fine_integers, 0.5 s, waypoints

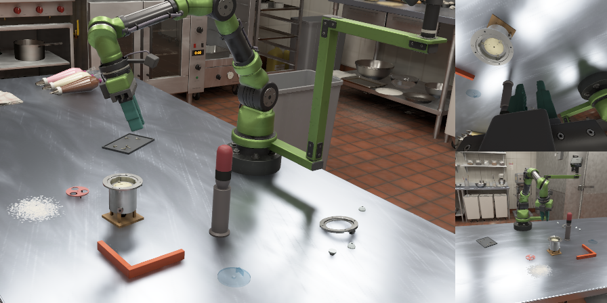R 418 69 212, -29 19 -94, -56 -83 0, 20. Camera 1037 1230 657, -57 -74 -36, -81 59 6
41787,6927,21160,-28662,8705,5173,2012

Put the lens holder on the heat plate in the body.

47268,-2050,14386,-23677,14926,6296,2012
